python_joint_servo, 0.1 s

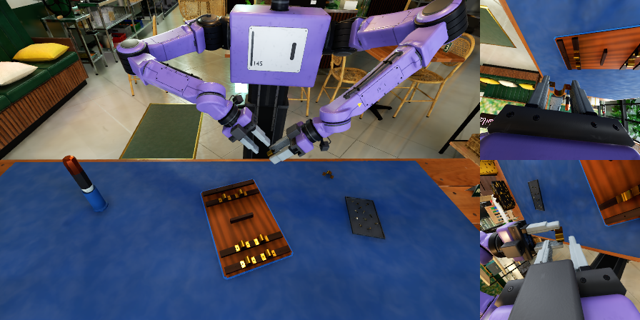R joints 79 54 90 116 -59 -54 65, 441 -32 202, 0 71 -71, 0 -71 -71, 36. L joints 118 33 39 113 -6 -22 -77, 438 16 167, -1 -71 -71, 100 0 -2, 41. Torso joints 769. Base. Camera 989 -58 634, -74 -5 -68, -9 100 2
right.servo_j([1.375, 0.934, 1.568, 2.020, -1.027, -0.941, 1.134])
right.gripper.move(0.036)
left.servo_j([2.067, 0.571, 0.674, 1.979, -0.110, -0.385, -1.337])
left.gripper.move(0.041)
torso.move(0.769)
base.move(0.000, 0.000, 0.000)

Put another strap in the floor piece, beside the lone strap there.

right.servo_j([1.374, 0.934, 1.569, 2.020, -1.026, -0.940, 1.132])
left.servo_j([2.060, 0.570, 0.682, 1.973, -0.114, -0.386, -1.345])
left.gripper.move(0.031)
